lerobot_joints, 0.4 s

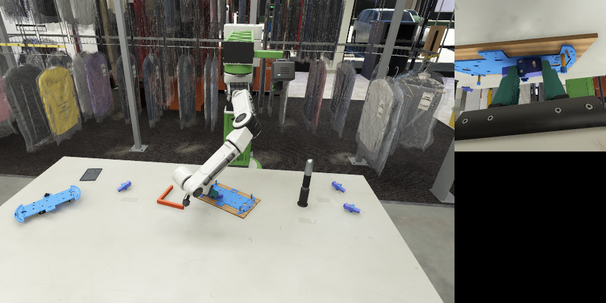R joints -13 87 126 68 -113 -98 157, 721 -89 40, -56 42 -71, -49 -86 -12, 37. Torso joints 375. Base. Camera 1771 48 810, -88 -6 -46, -8 100 2
{"j1.pos": -13.5, "j2.pos": 86.6, "j3.pos": 126.4, "j4.pos": 68.4, "j5.pos": -112.7, "j6.pos": -98.3, "j7.pos": 157.2, "grip.pos": 40, "t1.pos": 375.3, "forward.pos": 0.0, "left.pos": 0.0, "turn_left.pos": 0.0}

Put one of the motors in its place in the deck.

{"j1.pos": -19.2, "j2.pos": 88.2, "j3.pos": 123.5, "j4.pos": 76.5, "j5.pos": -110.1, "j6.pos": -91.6, "j7.pos": 155.9, "grip.pos": 27, "t1.pos": 375.4, "forward.pos": 0.0, "left.pos": 0.0, "turn_left.pos": 0.0}
